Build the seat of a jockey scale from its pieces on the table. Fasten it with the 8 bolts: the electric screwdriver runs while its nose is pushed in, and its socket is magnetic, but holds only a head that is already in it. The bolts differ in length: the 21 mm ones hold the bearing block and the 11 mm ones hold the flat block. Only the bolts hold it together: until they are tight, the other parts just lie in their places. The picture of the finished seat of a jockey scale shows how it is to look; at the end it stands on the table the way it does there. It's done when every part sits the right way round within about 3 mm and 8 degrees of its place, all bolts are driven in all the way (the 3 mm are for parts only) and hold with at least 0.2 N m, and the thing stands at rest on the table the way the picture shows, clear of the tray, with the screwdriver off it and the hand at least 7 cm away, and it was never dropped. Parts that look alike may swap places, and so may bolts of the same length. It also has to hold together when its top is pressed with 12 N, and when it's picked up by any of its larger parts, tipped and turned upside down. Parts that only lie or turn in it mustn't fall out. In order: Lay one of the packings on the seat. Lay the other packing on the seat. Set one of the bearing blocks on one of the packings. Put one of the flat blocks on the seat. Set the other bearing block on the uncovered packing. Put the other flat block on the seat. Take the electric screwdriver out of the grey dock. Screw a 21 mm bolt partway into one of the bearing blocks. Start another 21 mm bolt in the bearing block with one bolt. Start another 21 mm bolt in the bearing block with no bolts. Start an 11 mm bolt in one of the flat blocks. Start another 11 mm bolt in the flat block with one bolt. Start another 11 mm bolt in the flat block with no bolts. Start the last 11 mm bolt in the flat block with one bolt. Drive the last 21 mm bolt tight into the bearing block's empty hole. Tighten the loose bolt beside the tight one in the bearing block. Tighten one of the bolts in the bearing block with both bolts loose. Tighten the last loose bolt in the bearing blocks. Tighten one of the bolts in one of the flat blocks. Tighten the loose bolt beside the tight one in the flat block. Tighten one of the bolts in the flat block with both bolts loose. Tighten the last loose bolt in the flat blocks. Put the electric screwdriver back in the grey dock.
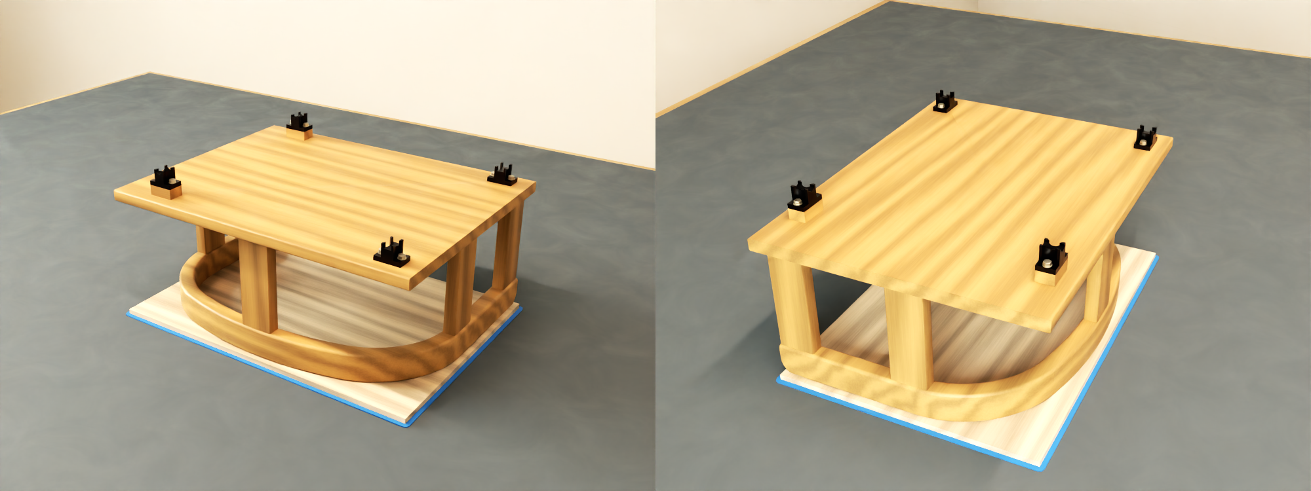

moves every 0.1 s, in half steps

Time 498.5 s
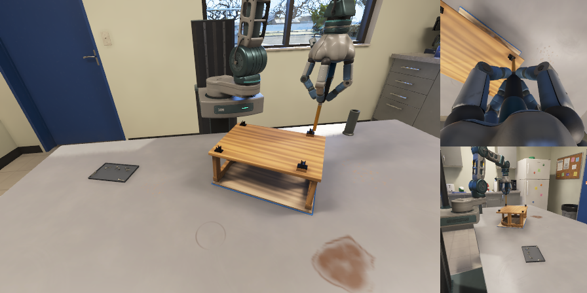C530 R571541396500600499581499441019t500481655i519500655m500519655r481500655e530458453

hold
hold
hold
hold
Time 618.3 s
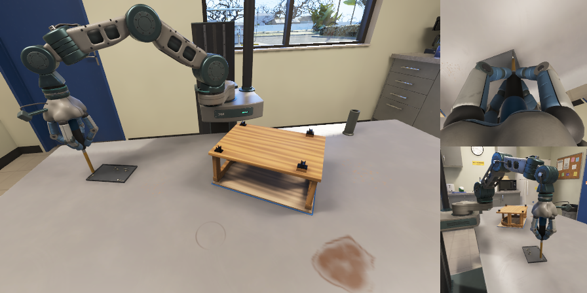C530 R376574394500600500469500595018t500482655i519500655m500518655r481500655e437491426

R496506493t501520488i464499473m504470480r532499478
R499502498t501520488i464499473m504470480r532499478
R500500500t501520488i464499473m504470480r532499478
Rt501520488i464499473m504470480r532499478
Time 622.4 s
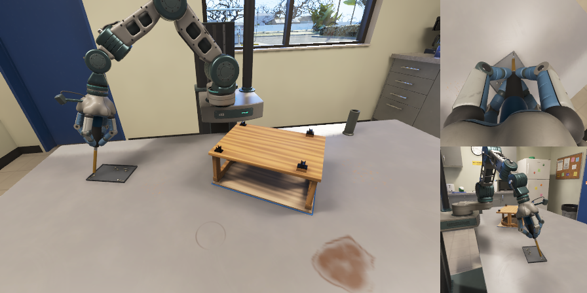C530 R386576402474593472492526596018t500482655i519500655m500518655r481500655e460476440

R532518535471498529500t501520488i464499472m504470480r532499478
R532524535470498527500t501520488i464499472m504470480r532499478
R528526536471500524500t501520488i464499472m504470480r532499478
R525530532471500524500t501520488i464499472m504470480r532499478
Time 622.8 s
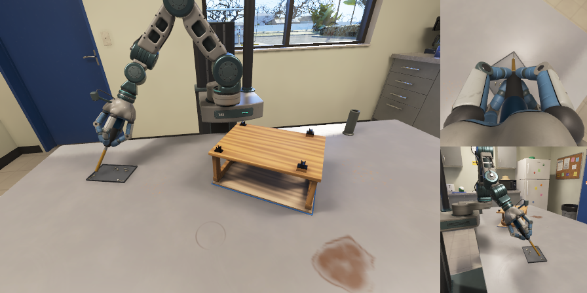C530 R393580409456577454484544588018t500482655i519500655m500518655r481500655e464475449

R525532531469500525500t501520488i464499472m504470480r532499478e465546561
R525534531469500525500t501520488i464499472m504470480r532499477
R522538527471500524500t501520488i464499472m504470480r532499477
R516540521473500524500t501520488i464499472m504470480r532499477e450604576
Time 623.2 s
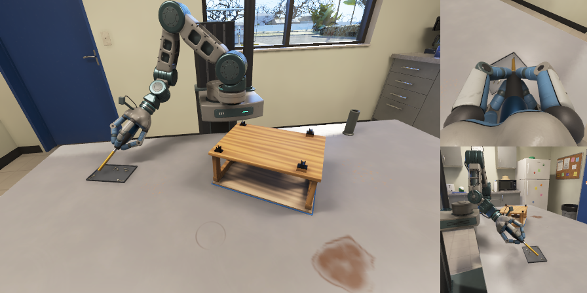C530 R398587414444556439474558577018t500482655i519500655m500518655r481500655e455488464

R510530514482500517500t501520489i464499473m504470480r532499478
R504516507490500509500t501520489i464499473m504470480r532499478
Rt501520489i464499473m504470480r532499478e486522516
R500504500498500501500t501520488i464499472m504470480r532499477
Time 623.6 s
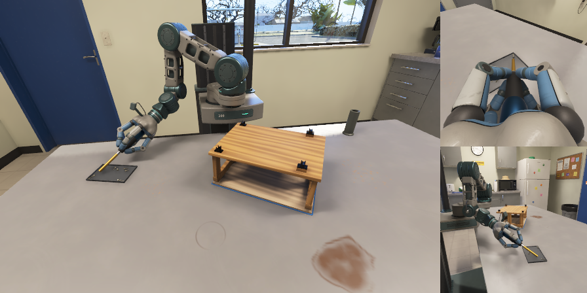C530 R399592416439545435469562572018t500482655i519500655m500518655r481500655e451501472

R500500500t501520488i464499472m504470480r532499477
Rt501520488i464499472m504470480r532499477
Rt501520488i464499472m504470480r532499477
Rt501520488i464499472m504470480r532499477
Rt501520488i464499472m504470480r532499477
Rt501520488i464499472m504470480r532499477
Rt501520488i464499472m504470480r532499477
Rt501520488i464499472m504470480r532499477
Rt501520488i464499472m504470480r532499477
Rt501520488i464499472m504470480r532499477
Rt501520488i464499472m504470480r532499477
Rt501520488i464499472m504470480r532499477
Rt501520488i464499472m504470480r532499477
Rt501520488i464499472m504470480r532499477
Rt501520488i464499472m504470480r532499477
Rt501520488i464499472m504470480r532499477
Rt501520488i464499472m504470480r532499477
Rt501520488i464499472m504470480r532499477
Rt501520488i464499472m504470480r532499477
Rt501520488i464499472m504470480r532499477
Rt501520488i464499472m504470480r532499477
Rt501520488i464499472m504470480r532499477
Rt501520488i464499472m504470480r532499477
Rt501520488i464499472m504470480r532499477
Rt501520488i464499472m504470480r532499477
Rt501520488i464499472m504470480r532499477
Rt501520488i464499472m504470480r532499477
Rt501519488i464499472m504470480r532499477
Rt501519488i464499472m504470480r532499477
Rt501519489i465499473m504470480r532499478
Rt501519489i465499473m504470480r532499478
Rt501519489i464499473m504470480r532499478
Rt501519489i464499473m504470480r532499478
Rt501519489i464499473m504470480r532499478
Rt501519489i464499473m504470480r532499478
Rt501519489i464499473m504470480r532499478
Rt501519489i464499473m504470480r532499478
Rt501519489i464499473m504470480r532499478
Rt501519489i464499473m504470480r532499478
Rt501519489i464499473m504470480r532499478
R500500500t501519489i464499473m504470480r532499478
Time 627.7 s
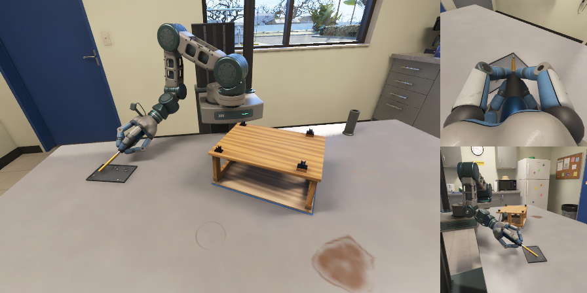C530 R399592416439544434469563571018t500482655i518500655m500518655r481500655e450501472

R499502496t501519489i464499473m504470480r532499478
R496502495t501519489i464499473m504470480r532499478e485504498
R495504495t501519489i464499473m504470480r532499478
R492504494t501519489i464499473m504470480r532499478
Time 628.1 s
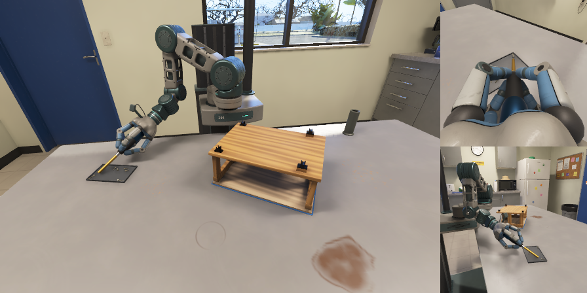C530 R398593415439545435469563572018t500482655i518500655m500518655r481500655e448502472

R494502491t501519489i464499473m504470480r532499478
R492506494t501519489i464499472m504470480r532499477
R493506496t501519489i464499472m504470480r532499477
R495502495t501519489i464499472m504470480r532499477
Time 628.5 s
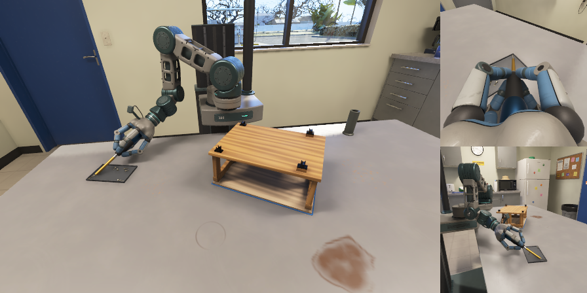C530 R397594414439544434469563571018t500482655i519500655m500518655r482500655e446503471

R496502495t501519489i464499473m504470480r532499478
R496502495t501519489i464499473m504470480r532499478
R496500495t501519489i464499472m504470480r532499477
R496500495t501519489i464499472m504470480r532499477
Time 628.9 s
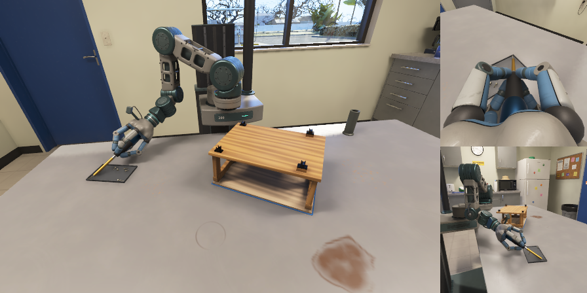C530 R396594413439544434469563571018t500482655i519500655m500518655r482500655e446504470

R497502497t501519489i464499472m504470480r532499477
R496502495t501519489i464499473m504470480r532499478
R494502493t501519489i464499473m504470480r532499478
Rt501519489i464499472m504470480r532499477
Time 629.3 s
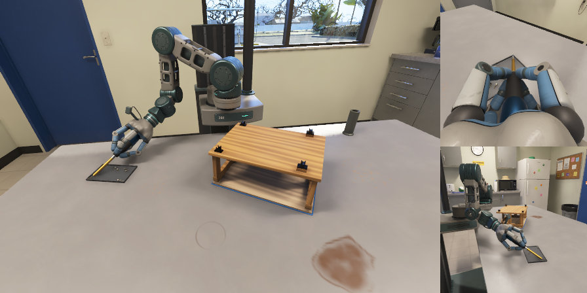C530 R395594412439544434469563571018t500482655i518500655m500518655r482500655e445503469

R496500495t501519489i464499472m504470480r532499477
Rt501519489i464499472m504470480r532499477
Rt501519489i464499472m504470480r532499477
Rt501519489i464499472m504470480r532499477
Rt501519489i464499472m504470480r532499477
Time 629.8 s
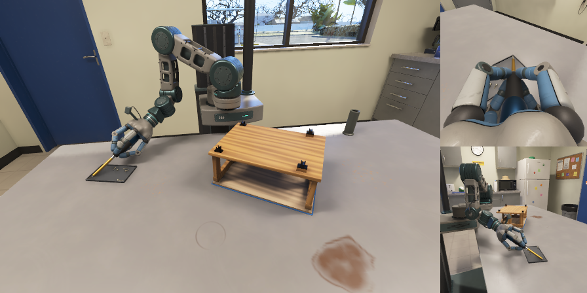C530 R395594412439544434469563571018t500482655i518500655m500518655r482500655e445503469

R497502497508494508500t501519489i464499472m504470480r532499477
R497502497517488518500t501519489i464499472m504470480r532499477
R498502494523484525500t501519489i464499472m504470480r532499477
R498502494525482524500t501519489i464499472m504470480r532499477
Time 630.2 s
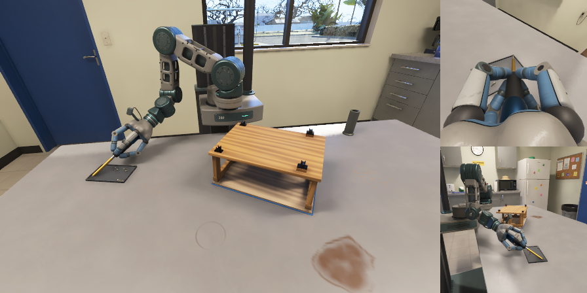C530 R395594412439544434457551574018t500482655i518500655m500518655r482500655e447504468

R497502497525482524500t501519489i464499472m504470480r532499477
R499502496523484525500t501519489i464499472m504470480r532499477
R499502496523484525500t501519489i464499472m504470480r532499477
R497500497525482524500t501519489i464499472m504470480r532499477
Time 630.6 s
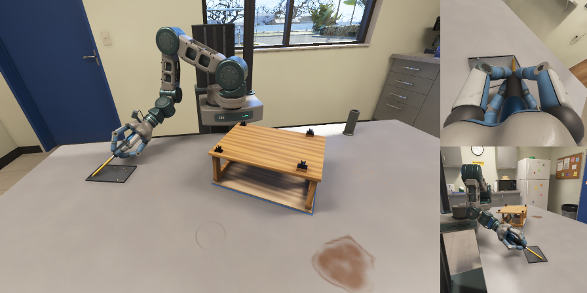C530 R395594412438543434440529575018t500482655i518500655m500518655r482500655e450504467

R497500497525482524500t501519489i464499472m504470480r532499477
R499500496523484525500t501519489i464499472m504470480r532499477
R499500496524484527500t501519489i464499472m504470480r532499477e501500496
R497500497526482526500t501519489i464499472m504470480r532499477
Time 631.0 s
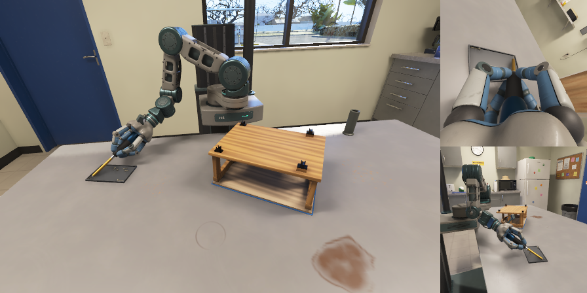C530 R395594412438543434428503570018t500482655i518500655m500518655r482500655e452504467

R497500497525482524500t501519489i464499472m504470480r532499477e497498497
R499500496523484525500t501519489i464499472m504470480r532499477
R497502497523484525500t501519489i464499472m504470480r532499477e499502498
R499500498525482524500t501519489i464499472m504470480r532499477e494500500
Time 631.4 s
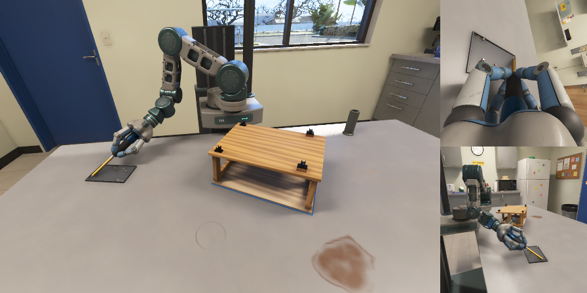C530 R395594412438543435422477559018t500482655i518500655m500518655r482500655e452504467

R499502496525482524500t501519489i464499472m504470480r532499477
R499502496523482525500t501519489i464499473m504470480r532499478e502500499
R501500498523482525500t501519489i464499473m504470480r532499478e494500500
R499502496523484525500t501519489i464499472m504470480r532499477
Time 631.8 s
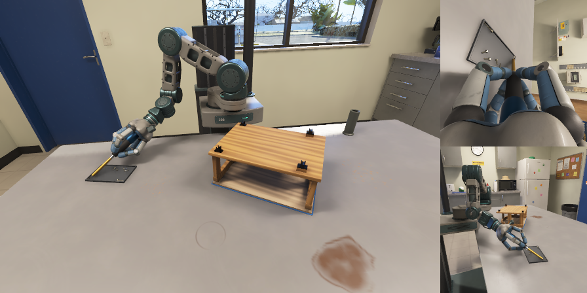C530 R395594412438542434423453543018t500482655i518500655m500518655r482500655e451505467

R499502496525484524500t501519489i464499472m504470480r532499477
R501500498525482522500t501519489i464499472m504470480r532499477e499494498
R499498496516488514500t501519489i464499472m504470480r532499477
R499498496t501519489i464499472m504470480r532499477
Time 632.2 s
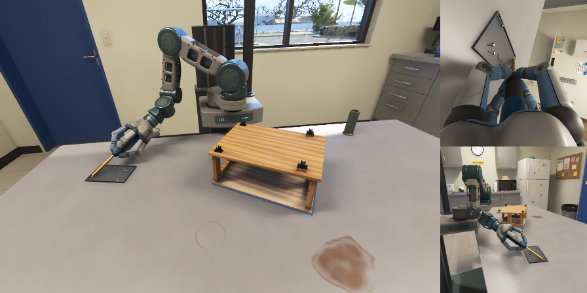C530 R395594412438543434428436526018t500482655i518500655m500518655r482500655e451504467

R499496496t501519489i464499472m504470480r532499477
R498496494t501519489i464499472m504470480r532499477
R496494495500498500500t501519489i464499472m504470480r532499477
R497492497t501519489i464499472m504470480r532499477
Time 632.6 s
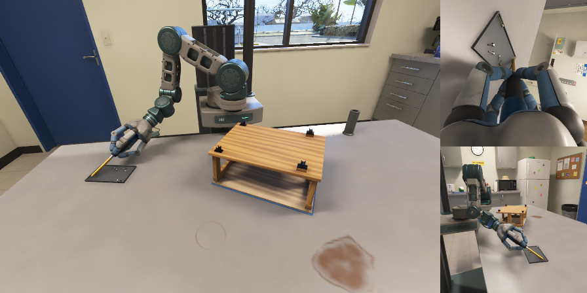C530 R395593411438543434428435525018t500482655i518500655m500518655r481500655e452503466

Rt501519489i465499472m504470480r532499477
R500496500t501519489i464499472m504470480r532499477
R503496503t501519489i464499472m504470480r532499477
R506496507t501519489i464499472m504470480r532499477
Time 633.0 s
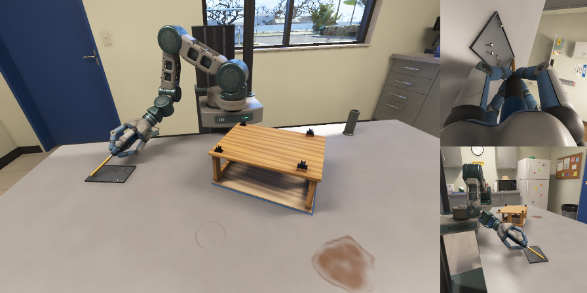C530 R395592411439543434428435525018t500482655i518500655m500518655r482500655e452503467

R508494508t501519489i464499472m504470480r532499477
R510492508t501519489i464499472m504470480r532499477e496492509
R505488505503500497500t501519489i464499472m504470480r532499477
R499482502507498494500t501519489i464499472m504470480r532499477e502462491
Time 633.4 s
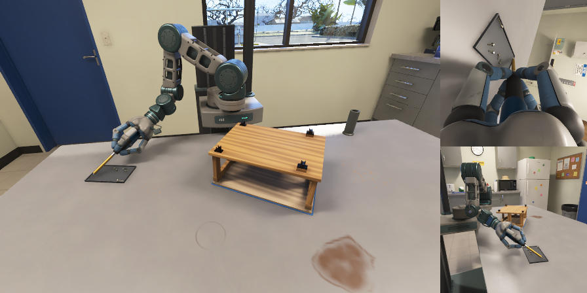C530 R396591413439544434427436525018t500482655i518500655m500518655r481500655e452500468

R495466497515498488500t501519489i464499472m504470480r532499477
R490450492523498479500t501519489i464499472m504470480r532499477
R484446486528500474500t501519489i464499472m504470480r532499477
R474450482530500473500t501519489i464499472m504470480r532499477
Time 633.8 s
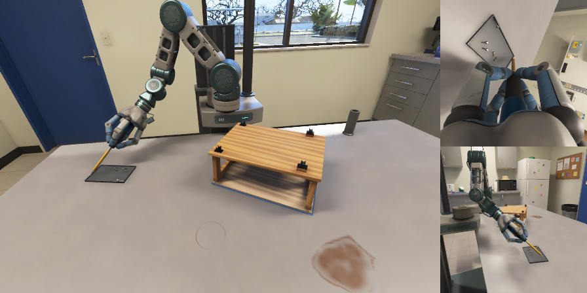C530 R395582411447561441419444515018t500482655i518500655m500518655r481500655e461483457

R468454480532502473500t501519489i464499472m504470480r532499477e542450447
R465456476532502473500t501519489i464499472m504470480r532499477
R465460472531500475500t501519489i464499472m504470480r532499477
R461466471531500475500t501519489i464499472m504470480r532499477
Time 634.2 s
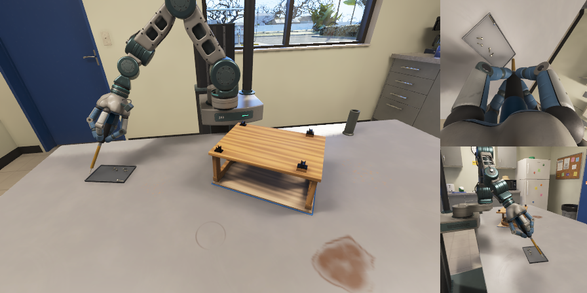C530 R388574407462582458409459504017t500482655i518500655m500518655r482500655e465475447

R461466469531500475500t501519489i465499472m504470480r532499477
R461470469531500475500t501519489i465499472m504470480r532499477
R458474468530500473500t501519489i465499472m504470480r532499477
R456478466530500473500t501519489i465499472m504470480r532499477
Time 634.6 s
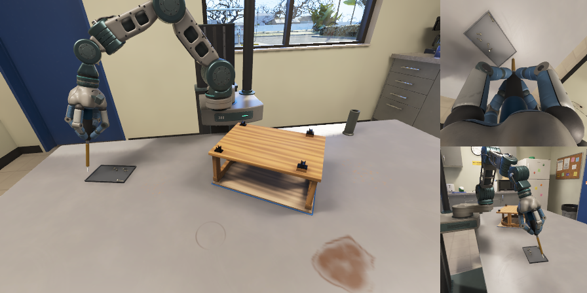C530 R379568401480596478402479497017t500482655i518500655m500518655r482500655e454479439

R458484466531500475500t501519489i465499472m504470480r532499477
R459488465529500476500t501519489i465499473m504470480r532499477
R470490473520500482500t501519489i465499473m504470480r532499477
R483494484511500489500t501519489i465499473m504470480r532499477
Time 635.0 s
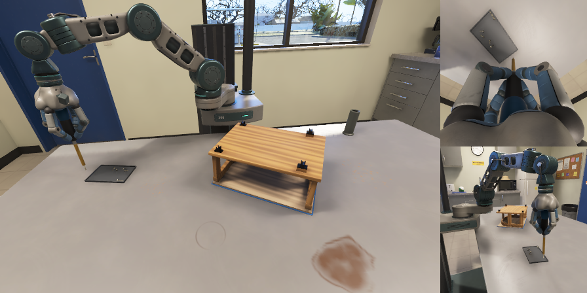C530 R371566394498600498400498495017t500482655i518500655m500518655r482500655e436491429

R496494493t501519489i465499473m504470480r532499477
Rt501519489i465499473m504470480r532499477
Rt501519489i465499473m504470480r532499477
Rt501519489i465499473m504470480r532499477
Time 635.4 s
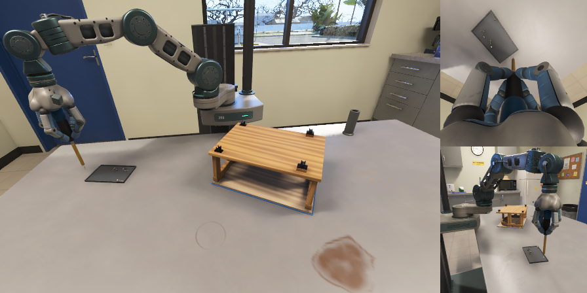C530 R371565394500600500400500495017t500482655i518500655m500518655r482500655e434493428

R500498500t501519489i465499473m504470480r532499477
Rt501519489i465499473m504470480r532499477
Rt501519489i465499473m504470480r532499477
Rt501519489i465499473m504470480r532499477
Rt501519489i465499473m504470480r532499477
Rt501519489i465499473m504470480r532499477
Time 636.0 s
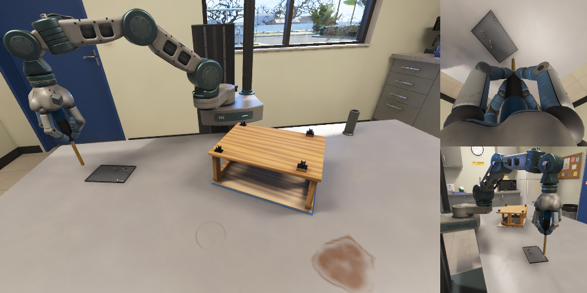C530 R371565393500600500400500495017t500482655i518500655m500518655r482500655e434493428

Rt501519489i465499473m504470480r532499477
Rt501519489i465499473m504470480r532499477
Rt501519489i465499473m504470480r532499477
Rt501519489i465499473m504470480r532499477
Rt501519489i465499473m504470480r532499477
Rt501519489i465499473m504470480r532499477
Rt501519489i465499473m504470480r532499477
Rt501519489i465499473m504470480r532499477
Rt501519489i465499473m504470480r532499477
Rt501519489i465499473m504470480r532499477
Rt501519489i465499473m504470480r532499477
Rt501519489i465499473m504470480r532499477
Rt501519489i465499473m504470480r532499477
Rt501519489i465499473m504470480r532499477
Rt501519489i465499473m504470480r532499477
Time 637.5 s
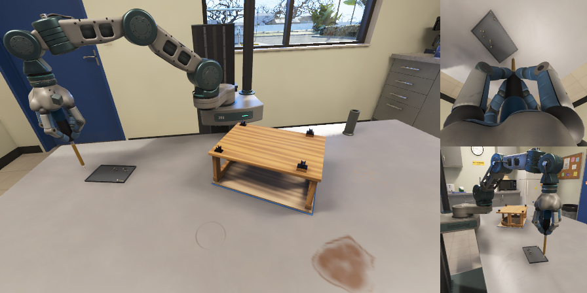C530 R371565393500600500400500494017t500482655i518500655m500518655r482500655e434493428

Rt501519489i465499473m504470480r532499477
Rt501519489i465499473m504470480r532499477
Rt501519489i465499473m504470480r532499477
Rt501519489i465499473m504470480r532499477
Rt501519489i465499473m504470480r532499477
Rt501519489i465499473m504470480r532499477
Rt501519489i465499473m504470480r532499477
Rt501519489i465499473m504470480r532499477
Rt501519489i465499473m504470480r532499477
Rt501519489i465499473m504470480r532499477
Rt501519489i465499473m504470480r532499477
Rt501519489i465499473m504470480r532499477
Rt501519489i465499473m504470480r532499477
Rt501519490i465499473m504470480r532499477
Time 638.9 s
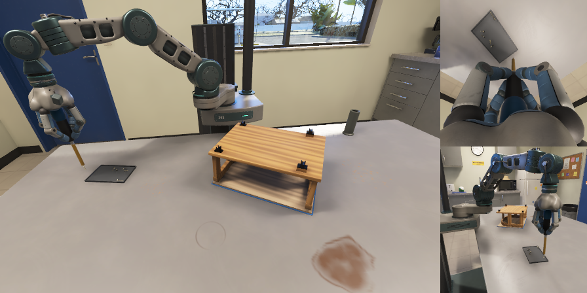C530 R371565393500600500400500494017t500482655i518500655m500518655r482500655e434493428

Rt501519490i465499473m504470480r532499477
Rt501519489i465499473m504470480r532499477
Rt501519489i465499473m504470480r532499477
Rt501519489i465499473m504470480r532499477
Rt501519489i465499473m504470480r532499477
Rt501519489i465499473m504470480r532499477
Rt501519489i465499473m504470480r532499477
Rt501519489i465499473m504470480r532499477
Rt501519489i465499473m504470480r532499477
Rt501519489i465499473m504470480r532499477
Rt501519489i465499473m504470480r532499477
Rt501519489i465499473m504470480r532499477
Rt501519489i465499473m504470480r532499477
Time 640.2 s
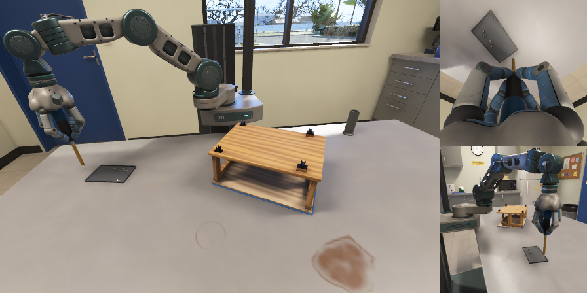C530 R371565393500600500400500494017t500482655i518500655m500518655r482500655e434493428

Rt501519489i465499473m504470479r532499477
Rt501519489i465499473m504470479r532499477
Rt501519489i465499473m504470480r532499477
Rt501519489i465499473m504470480r532499477
Rt501519489i465499473m504470480r532499477
Rt501519489i465499473m504470480r532499477
Rt501519489i465499473m504470480r532499477
Rt501519489i465499473m504470480r532499477
R502496499t501519489i465499473m504470480r532499477
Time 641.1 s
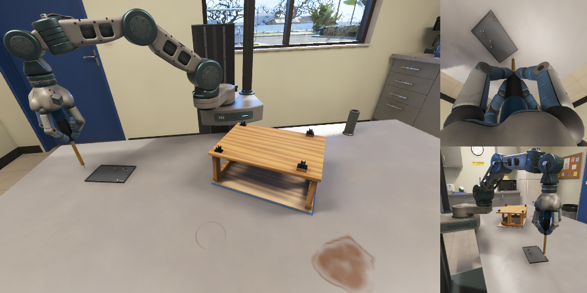C530 R371565393500600500400500494017t500482655i518500655m500518655r482500655e434493428

R506492500502498499500t501519489i465499473m504470480r532499477
R524478496502494499500t501519489m504470480r532499477
R544462488500490500500t501519489m504470480
R566450482500488500500t501519489m504470480
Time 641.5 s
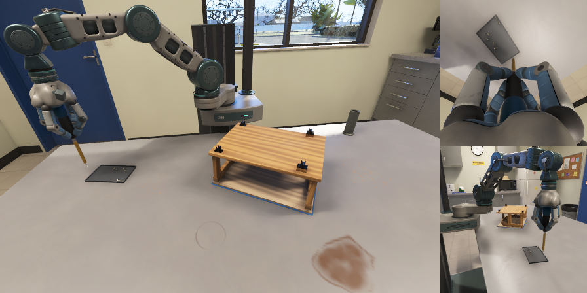C530 R376561392500600500400500490017t500482655i518500655m500518655r482500655e438490428

R580444482500484500500t501519489m504470480
R586442481500482500500t501519489m504470480
R586442481500482500500t501519489m504470480
R587442478502482499500t501519489m504470479
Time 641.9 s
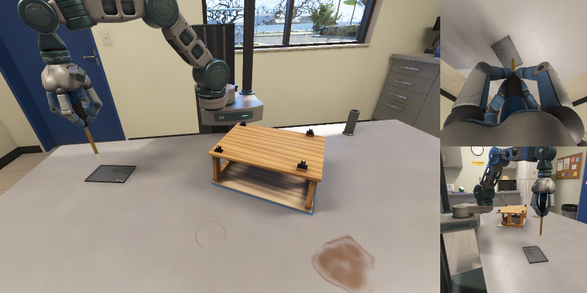C530 R394549388499600500403499478017t500482655i518500655m500518655r482500655e453481429

R587442478502482499500t501519489m504470479
R587442478500482500500t501519489m504470480
R586444481499482498500t501519489m504470480
R585450479501482498500t501519489m504470480
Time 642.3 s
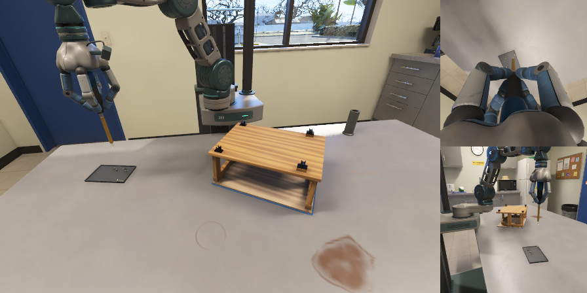C530 R412537383499600500406499465017t500482655i518500655m500518655r482500655e467475430

R586456474502482499500t501519489m504470479
R594468472502480499500t501519489m504470479
R600482473500480500500t501519489m504470480
R605492474500480500500t501519489m504470480
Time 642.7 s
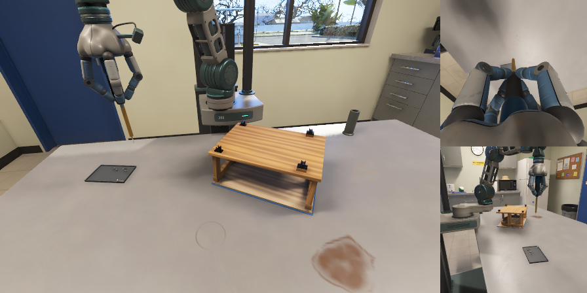C530 R432530377499600500413499451017t500482655i518500655m500518655r482500655e480471432

R605494474502478499500t501519489m504470480
R603496474501478498500t501519489m504470479
R602496472499480498500t501519489m504470479e554500502
R602496470500480500500t501519489m504470479
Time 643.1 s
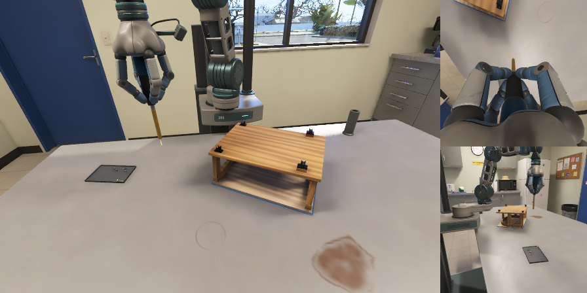C530 R455530371500600500421500438017t500482655i518500655m500518655r482500655e492470433

R602496470500478500500t501519489m504470480
R598500473500478500500t501519489m504470480
R601498475500478500500t501519489m504470480
R603498476500478500500t501519489m504470480
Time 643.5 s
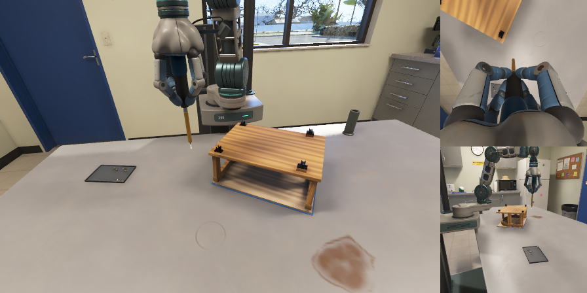C530 R477530365499600500433500426017t500482655i518500655m500518655r482500655e501470433

R601498475500480500500t501519489m504470480
R601498475499480498500t501519489m504470480
R603498474499478498500t501519489m504470480
R601498475500478500500t501519489m504470480
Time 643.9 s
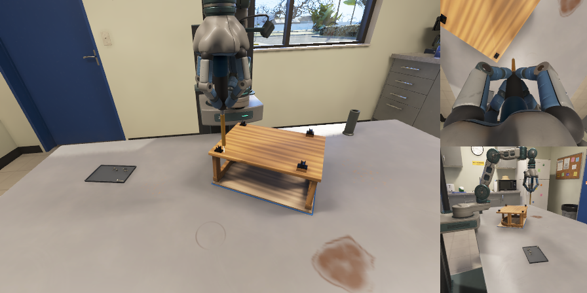C530 R500530359500600500445500416017t500482655i518500655m500518655r482500655e509471430

R596496474500478500500t501519489m504470480
R587496476500482500500t501519489m504470480e518510474
R573498480498484501500t501519489m504470480e498506476
R562498483498486501500t501519489m504470480e485506475
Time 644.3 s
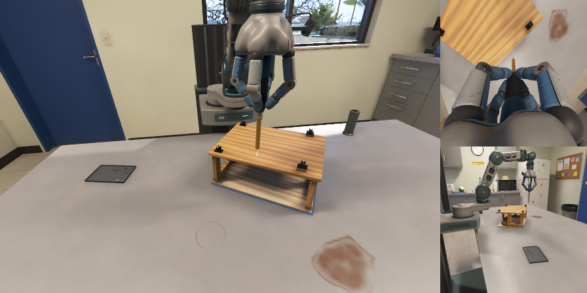C530 R519531354500600500458500409017t500482655i518500655m500518655r482500655e513473425

R558496484500488500500t501519489m504470480e488510472
R556498485500488500500t501519489m504470480
R552500484498488501500t501519489m504470480
R552500486498490501500t501519489m504470480
